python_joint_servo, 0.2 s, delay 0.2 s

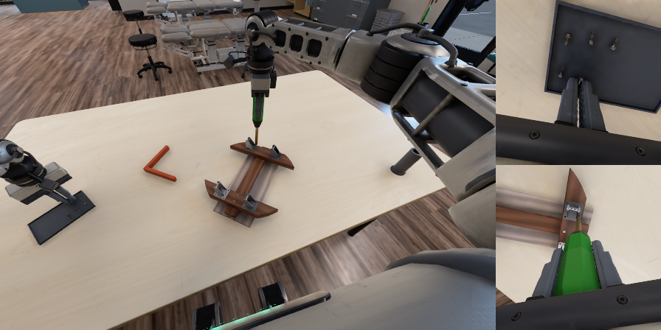R joints 90 23 -88 57 -91 91 -42, 582 -179 203, 0 0 -100, 97 -25 0, 33. L joints 62 42 -68 36 -104 75 -149, 533 463 15, 0 0 -100, -63 78 0, 5. Torso joints 411. Base. Head -15 50. Camera 115 -20 520, 62 -17 -77, -26 -97 0
right.servo_j([1.565, 0.408, -1.533, 0.995, -1.594, 1.597, -0.726])
right.gripper.move(0.033)
left.servo_j([1.084, 0.730, -1.185, 0.632, -1.820, 1.310, -2.603])
left.gripper.move(0.005)
torso.move(0.411)
base.move(0.000, 0.000, 0.000)
head.move(-0.262, 0.874)

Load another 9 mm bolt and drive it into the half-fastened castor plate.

right.servo_j([1.563, 0.405, -1.533, 0.986, -1.594, 1.596, -0.732])
right.gripper.move(0.023)
left.servo_j([1.071, 0.747, -1.186, 0.673, -1.820, 1.308, -2.578])
left.gripper.move(0.001)
